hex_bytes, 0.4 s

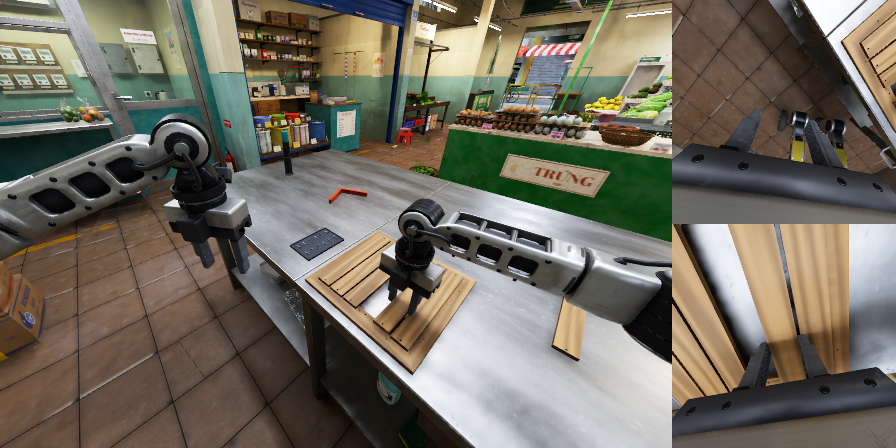R 145 412 330, 0 100 0, 69 0 -72, 38. L -197 278 307, 0 100 0, 98 0 -19, 60. Base. Head 11 33. Camera 1210, 0 54 84, 100 0 0

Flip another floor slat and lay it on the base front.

7FD8007FF7EC8117FF818800800800800800800739800800800800800
